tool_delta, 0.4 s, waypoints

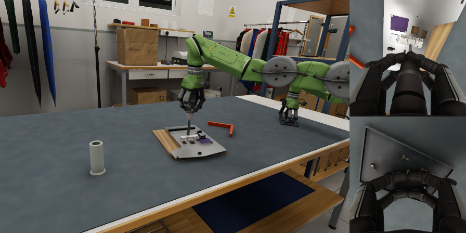R 685 403 1226, -5 100 0, 7 0 -100, 0, tips 19 -6 130, 18 7 130, -18 6 129, -18 -6 130. L 84 254 889, 0 100 8, -85 4 -53, 0, tips 22 4 141, 18 -10 143, -18 -8 143, -18 17 145. Base. Camera 404, 2 31 95, 100 -6 0

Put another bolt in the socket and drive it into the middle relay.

R498500483500500500500t500508495i500487492m500487492r500512492 L501500507500501501500t496493496i500522488m500520488r500472486 B500500500
